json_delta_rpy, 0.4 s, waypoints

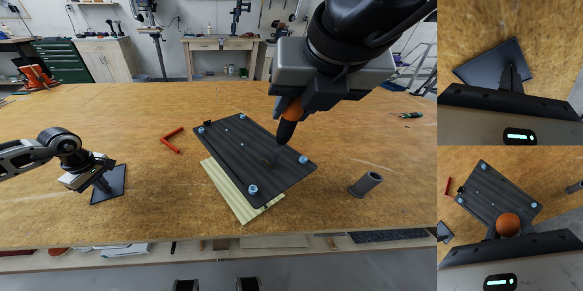R 356 -141 319, 49 -10 -87, -19 -98 0, 34. L 401 368 16, 0 0 -100, -95 32 0, 2. Base. Head -2 42. Camera 123 -3 452, 74 -3 -67, -3 -100 0

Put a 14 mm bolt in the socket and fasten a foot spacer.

{"right": {"position": {"x": -0.1, "y": 0.0, "z": -3.7}, "rotation": {"roll": -0.1, "pitch": 0.0, "yaw": 0.4}, "grip": 0.22}, "left": {"position": {"x": -0.7, "y": -20.0, "z": 40.0}, "rotation": {"roll": -5.8, "pitch": -2.5, "yaw": 3.9}, "grip": 0.00}, "base": {"forward": -0.5, "left": 0.0, "turn_left": 0.0}, "head": {"pan": -0.1, "tilt": 0.0}}
